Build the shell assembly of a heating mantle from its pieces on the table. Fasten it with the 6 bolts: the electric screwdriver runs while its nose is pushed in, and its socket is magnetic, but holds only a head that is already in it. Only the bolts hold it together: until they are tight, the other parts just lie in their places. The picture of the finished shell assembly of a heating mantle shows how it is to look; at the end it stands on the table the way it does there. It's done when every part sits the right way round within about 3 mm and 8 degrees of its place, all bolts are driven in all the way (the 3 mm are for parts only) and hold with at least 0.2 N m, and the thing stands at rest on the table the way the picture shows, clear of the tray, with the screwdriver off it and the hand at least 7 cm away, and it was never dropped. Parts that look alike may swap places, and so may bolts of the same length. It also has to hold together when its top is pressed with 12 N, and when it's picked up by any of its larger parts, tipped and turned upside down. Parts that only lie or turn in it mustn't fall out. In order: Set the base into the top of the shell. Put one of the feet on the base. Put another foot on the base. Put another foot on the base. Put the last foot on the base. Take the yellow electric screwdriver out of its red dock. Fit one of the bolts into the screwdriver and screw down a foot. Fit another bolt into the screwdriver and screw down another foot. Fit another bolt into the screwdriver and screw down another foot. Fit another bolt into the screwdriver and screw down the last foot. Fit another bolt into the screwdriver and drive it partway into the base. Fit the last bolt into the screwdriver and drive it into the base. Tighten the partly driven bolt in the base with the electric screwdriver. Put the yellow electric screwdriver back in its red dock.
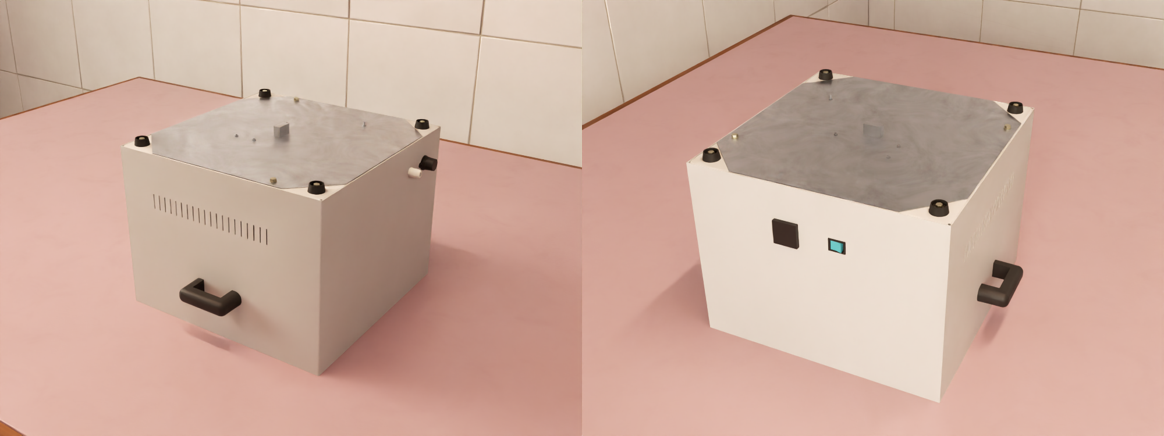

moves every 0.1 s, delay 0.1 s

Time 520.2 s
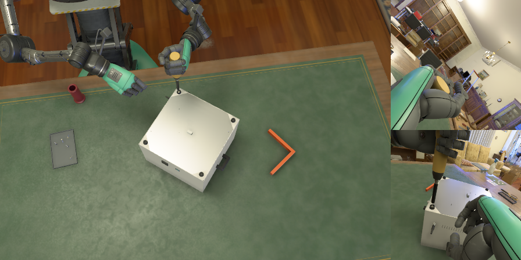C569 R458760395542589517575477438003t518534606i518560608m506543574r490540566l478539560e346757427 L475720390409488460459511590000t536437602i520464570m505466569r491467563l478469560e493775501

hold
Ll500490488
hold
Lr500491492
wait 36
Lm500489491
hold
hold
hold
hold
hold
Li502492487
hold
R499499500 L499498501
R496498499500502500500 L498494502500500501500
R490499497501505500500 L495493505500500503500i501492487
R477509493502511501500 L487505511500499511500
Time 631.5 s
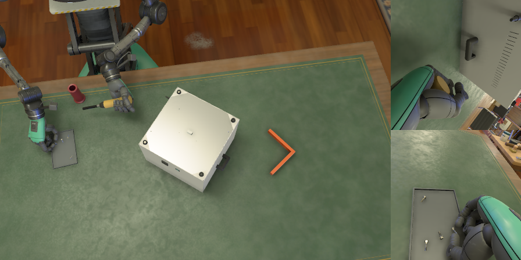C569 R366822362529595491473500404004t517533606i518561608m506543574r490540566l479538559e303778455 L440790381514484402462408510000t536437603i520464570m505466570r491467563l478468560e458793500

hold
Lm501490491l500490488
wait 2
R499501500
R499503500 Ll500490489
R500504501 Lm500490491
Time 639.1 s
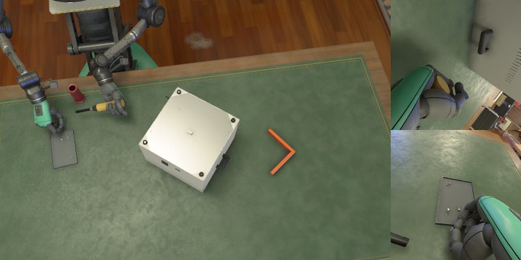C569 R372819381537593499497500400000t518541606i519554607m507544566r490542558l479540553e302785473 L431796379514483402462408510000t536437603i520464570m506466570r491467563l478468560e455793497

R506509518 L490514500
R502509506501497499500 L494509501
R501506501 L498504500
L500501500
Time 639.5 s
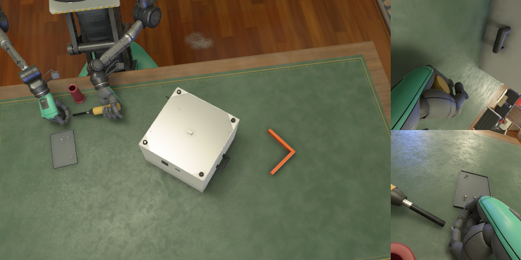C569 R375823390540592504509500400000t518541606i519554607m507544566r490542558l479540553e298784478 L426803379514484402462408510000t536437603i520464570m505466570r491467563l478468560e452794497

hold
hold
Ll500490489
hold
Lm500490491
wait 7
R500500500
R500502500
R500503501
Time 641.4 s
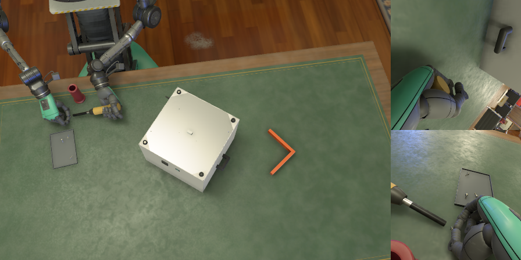C569 R375824390540591504509500400000t518541606i519554607m507544566r490542558l479540553e298784478 L426803379514484402462408510000t536437603i520464570m505466570r491467563l478468560e452794497

hold
hold
Lm501490491
Ll499491489
hold
hold
Rt500503498 Lm500490491
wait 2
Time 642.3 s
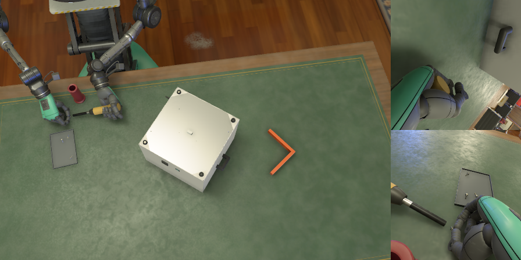C569 R375824390540591504509500400000t518541606i519554607m507544566r490542558l479540553e298784478 L426803379514484402462408510000t536437603i520464570m506466570r491467563l478468559e452794497

hold
Lm499490491
Ll500490489
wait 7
Lr499491493
Lm500490491
hold
hold
hold
hold
hold
Ll499491489
Lr500491492
Li502491487
hold
hold
hold
Ll500490489
hold
hold
hold
hold
Li501491487
Ri500499500
hold
hold
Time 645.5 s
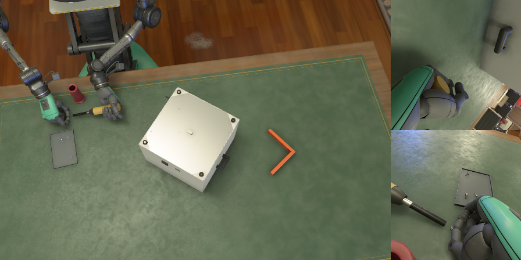C569 R375824390540591504509500400000t518541606i519554607m507544566r490542558l479540553e298784478 L426803379514484402462408510000t536437603i520464570m505466570r491467563l478468560e452794497

Lr500491493
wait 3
L499500500
L498502500
L497503500m501490491
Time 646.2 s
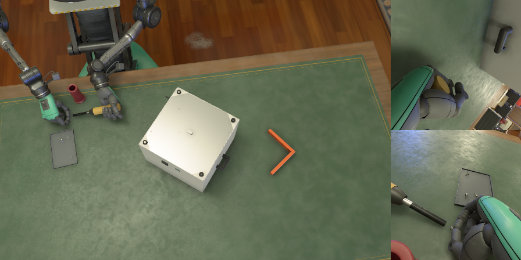C569 R375824390540591504509500400000t518541606i519554607m507544566r490542558l479540553e298784478 L426803379514484402462408510000t536437603i520464570m505466570r491467563l478468560e451794497

L497503500
L498503500
R499499500 L499502500m500490491l499491489
L499502500
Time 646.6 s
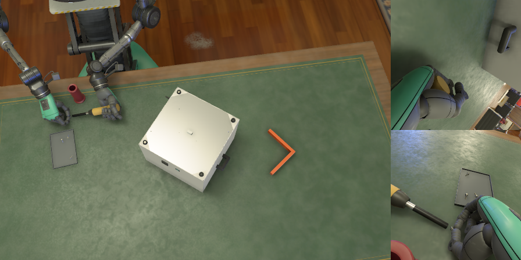C569 R375824390540591504509500400000t518541606i519554607m507544566r490542558l479540553e298784478 L425805379514484402462408510000t536437603i520464570m506466570r491467563l478468560e451794497

Lr500491492
hold
L500501500
hold
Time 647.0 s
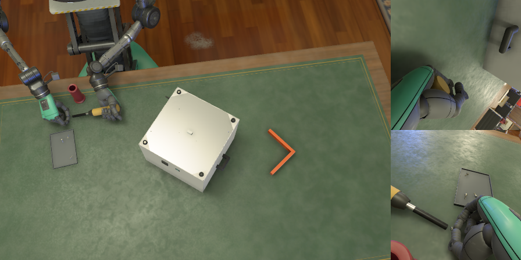C569 R375824390540591504509500400000t518541606i519554608m507544566r490542558l479540553e298784478 L425806379514484402462408510000t536437603i520464570m506466570r491467563l478468559e450794497

R500499500 L500499500m499490491
Ll500490489
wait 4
Li501492487
Ri500498500
R500501501
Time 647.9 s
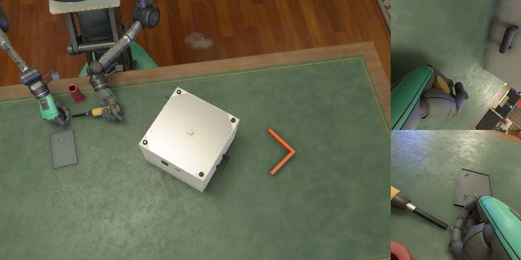C569 R375824390540591504509500400000t518541606i519554608m507544566r490542558l479540553e298784478 L425805379514484402463408510000t536437603i520464570m505466570r491467563l478468559e450794497

R500502501t500504498
Rm500500499
hold
Rr500501500 Lm500490491
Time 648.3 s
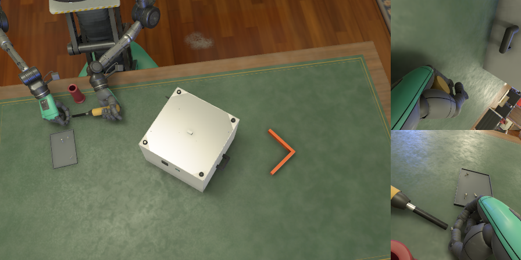C569 R375824390540591503509500400000t518541606i519554608m507544566r490542558l479540553e298784478 L425805379514484402463408510000t536437603i520464570m505466570r491467563l478468559e450794497

hold
hold
Rt501506496i501496498r500500499l500501500
Rt501507495i501495497m500500499l500501499
Ri501494497m500501498r500501498
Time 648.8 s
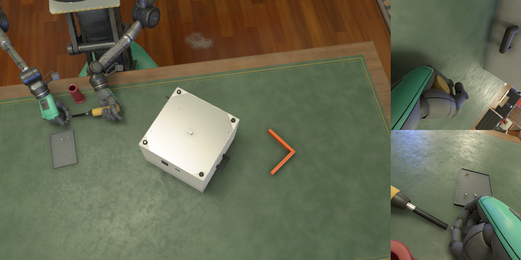C569 R375824390540591503509500400000t518541606i519554608m507544565r490542558l479541553e298784478 L425805379514484402463408510000t536437603i520464570m505466570r491467563l478468559e450794497

Rl500501499
hold
Rl500500499
Ll499491489
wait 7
Ri501495498
Ll500490489
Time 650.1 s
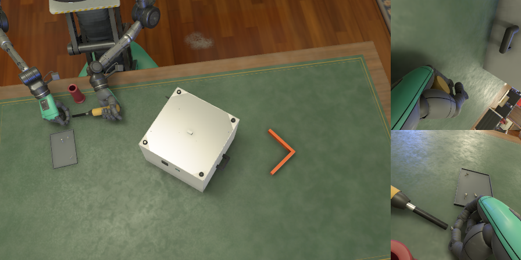C569 R375824390540591504509500400000t518541606i519554607m507545563r490543556l478542551e298784478 L425805379514484402463408510000t536437603i520464570m505466570r491467563l478468559e450794497

hold
hold
Li501492486
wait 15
Lr500491493
hold
Rt502508495
hold
hold
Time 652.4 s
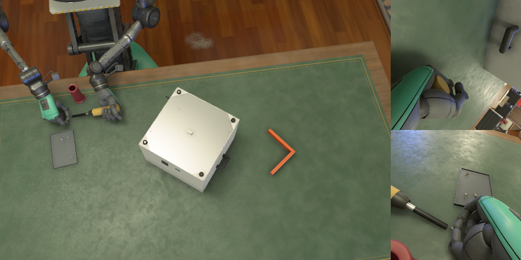C569 R375824390540591504509500400000t518542606i519554607m507545563r490543556l478542551e298784478 L425805379514484402463408510000t536437603i520464570m505466570r491467563l478468559e450794497

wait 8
Lm501490491
hold
L499499500
L497499499
L496499499m500490491
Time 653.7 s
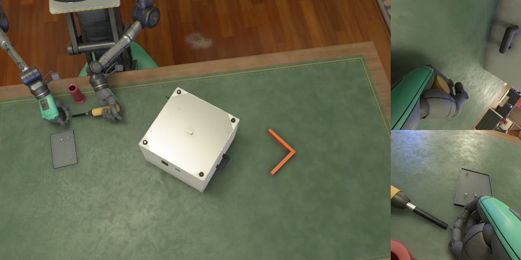C569 R375824390540591504509500400000t518542606i519554607m507545563r490543556l478542551e298784478 L425805379514484402462408510000t536437603i520464570m506466570r491467563l478468559e450794496

L496499500r499491492
L496499500
L496499500m499490491
R501501500 L496499500
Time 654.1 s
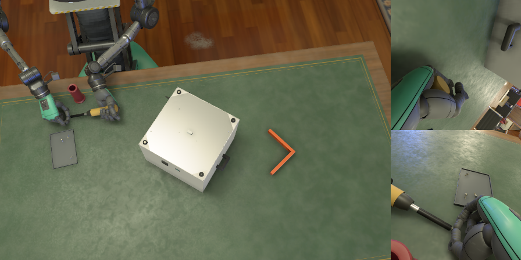C569 R375824390540591504509500400000t518542606i519554607m507545563r490543556l478542551e298784478 L423805379514484402462408510000t536437603i520464570m506466570r490467563l478468559e449794496

L495499500500499501500
R501502501 L495500500
L495500500l499491490
hold
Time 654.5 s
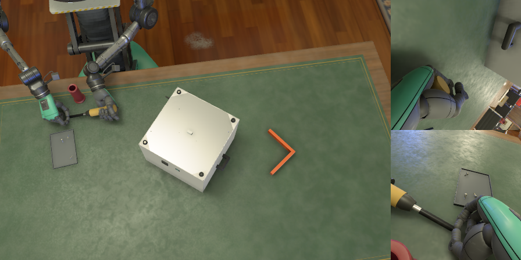C569 R375824390540591503509500400000t518542606i519554607m507545563r490543556l478542551e298784478 L422805378514483402462408510000t536437603i520464570m505466570r490467563l478468560e448794496

hold
Lr500491493
Li501492487
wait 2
Lr500491492
hold
Ll500491489
hold
L498500500
L500500501
L502500501m500490491
L503500501501500501500
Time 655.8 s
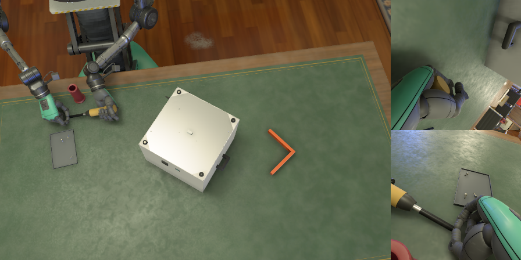C569 R375824390540591503509500400000t518542606i519554607m507545563r490543556l478542551e298784478 L422805379514483402462408510000t536437603i520464570m505466570r491467563l478468560e448794496

Rt501504497i500497499 L503500500
Rt499500500i500499500
Rt499499500i500501500
Rt499498500i500502500
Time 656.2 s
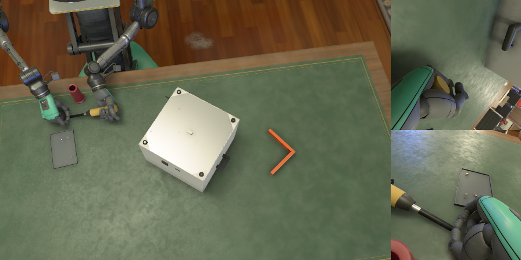C569 R375824390540591503509500400000t518541606i519554607m507545563r490543556l478542551e298784478 L423806379515484402463408510000t536437603i520464570m505466570r491467563l478468560e449794496

Rt500497500i500503500
Rt500496500i500504500
Rt499495501i499505501 L500499500500500500500
R500501500t499495501i499505501
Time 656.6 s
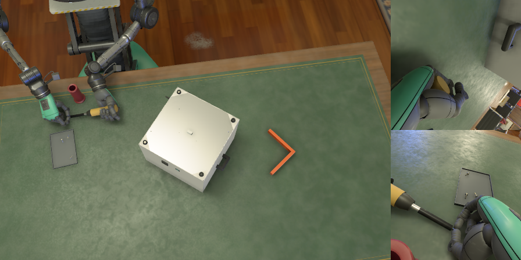C569 R375824390540591504509500400000t518539605i519556606m507545563r490543556l478542551e298784478 L423806379515484402463408510000t536437603i520464570m505466570r491467563l478468560e449794496

Rt499495502i499505502
hold
hold
hold
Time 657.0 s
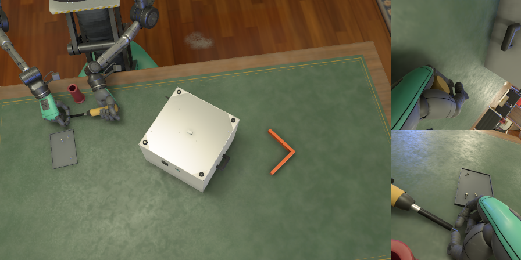C569 R375824390540591504509500400002t518536605i518560607m507545563r490543556l478542551e298784478 L423805379514484402463408510000t536437603i520464570m505466570r491467563l478468560e449794496

R499500500
R498498500 L501498500
R497495500 L502496500
R496490499t500501500i500500501 L503493500
R495487499t500501500i500498500m500499505r500498504l500498504 L503491500l500490489
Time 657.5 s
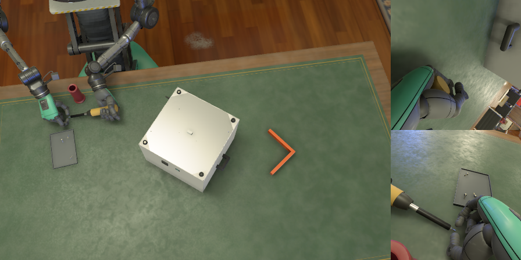C569 R374823390540592504509500400005t517534607i518562608m507545563r490543556l478542551e297783478 L424805379514483402462408510000t536437603i520464570m505466570r491467563l478468560e449794496

R495487500m500500506r500499504l500499503 L504490501
R496490500m500500506r500498506l501498506 L503492501
Rm500500506r500500504
Rm500499504l500500503 Lr501491493
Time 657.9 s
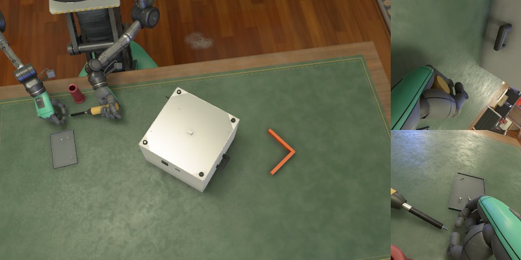C569 R373818390540591504509500400003t518535607i518560608m507545569r490541562l478540556e295782477 L425801379514484402462408510000t536437603i520464570m505466570r491467563l478468560e450794497

Rt500499500m500499504r500500502l500500502
Rr500500502l500500502
L500499500
Rr500499501 Lr500491492
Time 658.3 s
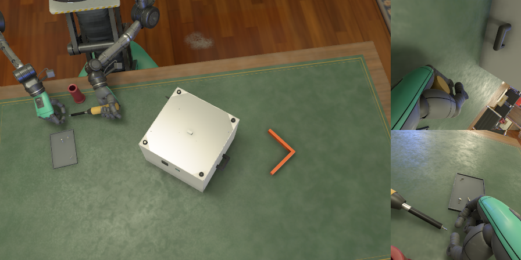C569 R373818390540591504509500400003t517534607i518560608m507544574r490541565l479539559e295782477 L425801379514483402462408510000t536437603i520464570m505466570r491467563l478468560e450794497

Rr500499501
hold
hold
hold
Ll499491489
Lr499491492
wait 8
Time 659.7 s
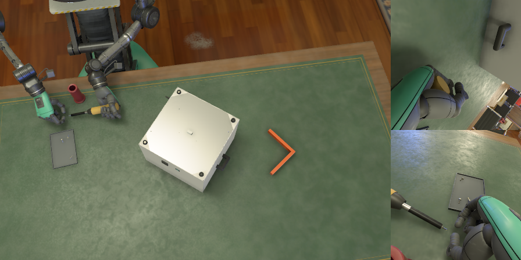C569 R373818390540591504509500400003t517534607i518560608m507544574r490540566l479539559e295782477 L425801379514483402462408510000t536437603i520464570m505466570r491467563l478468559e450794497

Ll500490489
Lr500491493
hold
hold
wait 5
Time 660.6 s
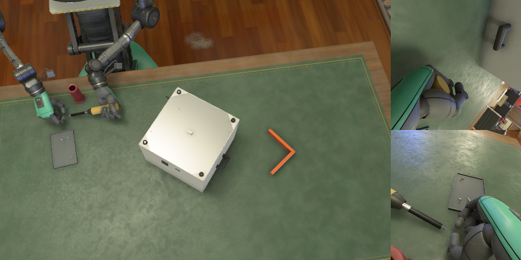C569 R373818390540591504509500400003t517534607i518560608m507544574r490540566l479539559e295782477 L425801379514483402462408510000t536437603i520464570m505466570r491467563l478468560e450794497

hold
hold
hold
hold
Lr500491492
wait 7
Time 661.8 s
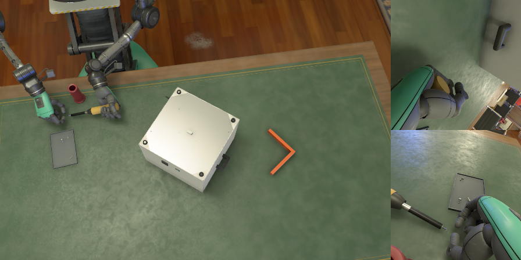C569 R373818390540591504509500400003t517534607i518560608m507544574r490540566l479539559e295782477 L425801379514483402462408510000t536437603i520464570m505466570r491467563l478468560e450794497

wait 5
Ll499491489
hold
hold
hold
R500498500 L500498500i501491487
R501493500 L500491500
R504487499 L500481501500501499500
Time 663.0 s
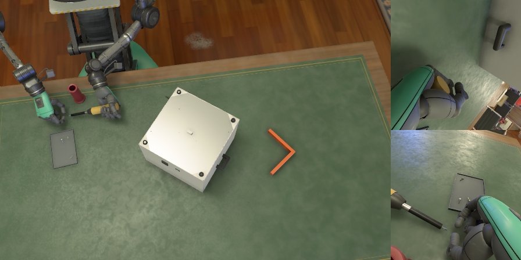C569 R373817390540591504509500400003t517534607i518560608m507544574r490540566l479539559e295782477 L425800379514483402462408510000t536437603i520464570m505466570r491467563l478468559e450794496

R514479497498497500500 L502466504497505494500l500490489e515498500
R524473495497495499500 L505454507494509489500
R531471495497494499500 L507446509493511486500
R533472495497493499500 L506444509493512486500
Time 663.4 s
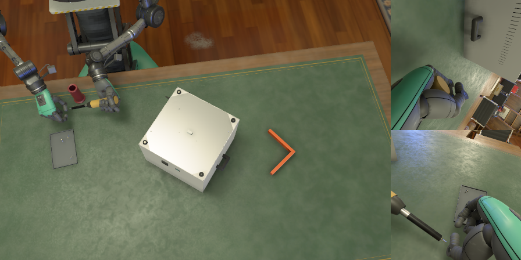C569 R379809388541591503513498401003t517534607i518560608m507544574r490540566l479539559e298783473 L426786381503477403453414519000t536437603i520464570m505466570r491467563l478468560e455793497

R534472494496493498500 L506444508492512486500e534491497
R534471494496493498500 L506445507492512486500
R534472494497494499500 L506445507492511486500
R534472494497494499500 L506444507492511486500
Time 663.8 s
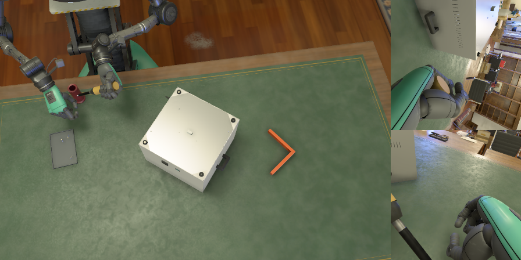C569 R396796386542591503524492403003t517534607i518560608m507544574r490540566l479539559e309783461 L428759385478468408440430539000t536437603i520464570m505466570r491467563l478468560e472788496

R535472495496494498500 L508443507492511486500e538478489
R534472496496494498500 L509445507493511486500
R525478497497495499500 L511459503495509489500
R516487498 L512476499496506493500
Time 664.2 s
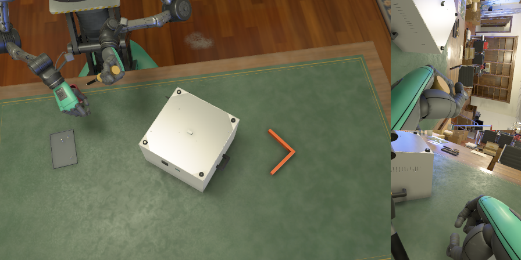C569 R409785384544590502532487406003t517534607i518560608m507544574r490540566l479539559e318782452 L431738388458466416435447554000t536437603i520464570m505466570r491467563l478468560e487779492

R510491498499498499500 L511485497497504495500
R510491498499498499500 L511486497498504496500
R510491498499498499500 L507484497497505495500e529470495
R511491499499498500500 L508485497497505495500e549436488
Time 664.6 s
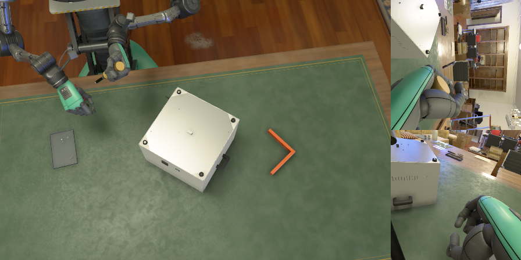C569 R414781383545589502534485407003t517534607i518560608m507544574r490540566l479539559e322781449 L434732387450465421435454561000t536437603i520464570m505466570r491467563l478468560e496771492

R515487498498497499500 L522489492497505493500r500491493e555413495
R520483496498496499500 L539491486496505491500e541426514
R524480495497495499500 L544492482496507490500
R529476495497494499500e518485480 L545490479495510488500
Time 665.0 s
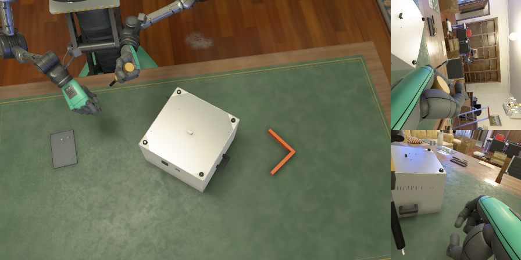C569 R422775382545589502539482410003t517534607i518560608m507544574r490540566l479539559e328778444 L446728382440466427436466569000t536437603i520464570m505466569r491467563l478468559e512743495

R533475494497494499500e514478473 L547489474493511486500e509477515
R534473493496494498500e511471470 L547484469492512484500
R535472493496494498500e510467471 L544480465493512484500
R534472494497494498500e511465473 L539474464494511485500
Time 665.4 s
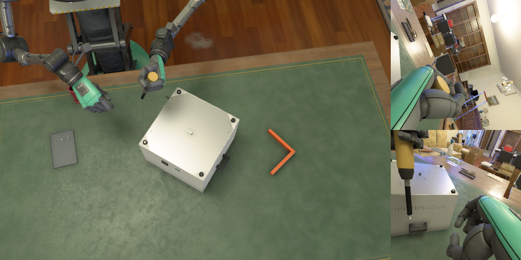C569 R436764379547588502547477415003t517534607i518560608m507544574r490540566l479539559e334766433 L465722370423474442444487582000t536437603i520464570m505466569r491467563l478468559e514739497

R532472494497494498500e513465477 L535470464493511485500l499491489e487516465
R529475495497494498500 L530470467493510486500
R526478495497495498500 L525474471495508488500
R519484497498497499500 L516479480496505492500i502492487
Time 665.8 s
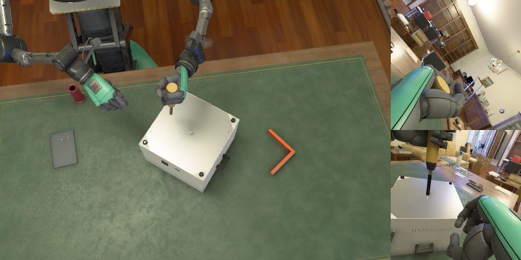C569 R449754377548588503554473420003t517534607i518560608m507544574r490540566l479539559e341755426 L477711357411485457456505590000t536437603i520464570m505466569r491467563l478468559e508744481

R511489498498498499500 L509485488498503495500
R504495500 L503493495499501497500l500491489
hold
R500499501
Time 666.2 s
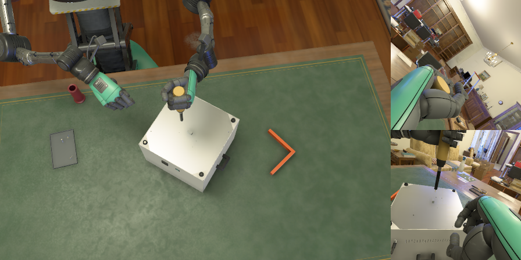C569 R452751376549587502555472421003t517534607i518560608m507544574r490540566l479539559e344753425 L480707354409489460459509591000t536437603i520464570m505466569r491467563l478468559e506743475

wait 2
L500499501500500499500
hold
Lr499491493
Li501492487l500490490
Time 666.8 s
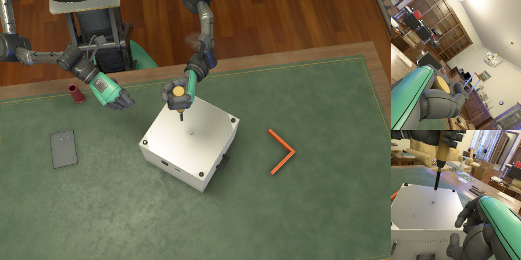C569 R452751376549587502555472421003t517534607i518560608m507544574r490540566l479539559e344753425 L480707354409489460459509591000t536437603i520464570m505466569r490467563l478468559e506743475

hold
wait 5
B500505500
B500514500
L502499501 B500526499
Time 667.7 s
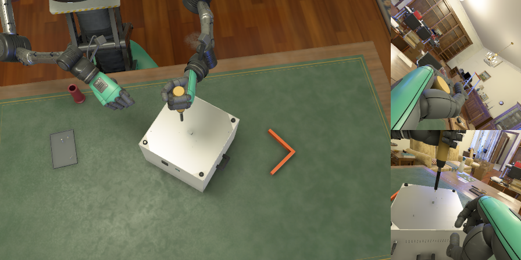C569 R453751376549587502555471421003t517534607i518560608m507544574r490540566l479539559e347753425 L480707354409489460459509591000t536437603i520464570m505466569r490467563l478468559e508743476

B500536499
B500545500
B500551500
B500553499
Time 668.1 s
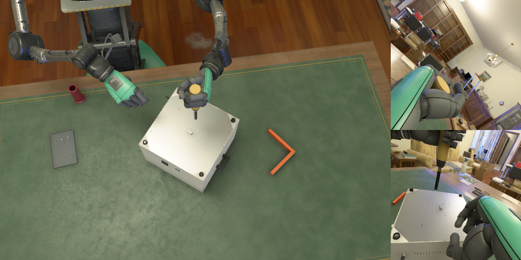C569 R469751379549587502555471421003t517534607i518560608m507544574r490540566l479539559e364753428 L497707357409489460459509591000t536437603i520464570m505466569r490467563l478468559e526743478

Lr500491493 B500552499
B500548499
B500542499
B500533500
